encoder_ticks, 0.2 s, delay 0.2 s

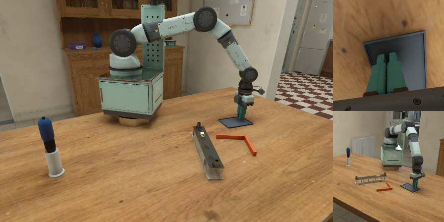R joints -105 68 -4 73 7 38 157, -131 540 26, -1 0 -100, 85 52 0, 6. Camera 911 387 472, -89 -21 -40, -24 97 2
850,2827,2000,2880,2124,2483,3835,6

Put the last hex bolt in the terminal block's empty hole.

950,2772,2057,2921,2131,2563,3717,0
